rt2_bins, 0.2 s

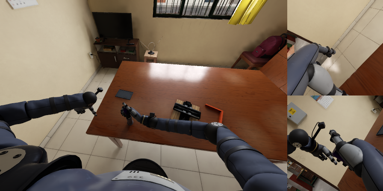R 379 205 164, -50 87 7, 87 49 9, 0, tips 65 96 78, 21 58 92, 5 55 89, -12 53 86, -30 56 83. L 401 450 107, -10 3 -99, -19 -98 -1, 96, tips 15 12 123, 24 -106 124, 7 -106 125, -10 -40 66, -22 -39 60. Base. Head 9 50. Camera 127 14 696, 63 10 -77, 16 -99 0

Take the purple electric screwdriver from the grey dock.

0 128 128 131 128 128 128 255 128 128 128 128 127 128 128 128 128 129 127 127 128 128 128 128 128 128 128 128 128 0 128 128 128 128 128 128 128 128 128 128 128 128 128 128 128 128 128 128 128 128
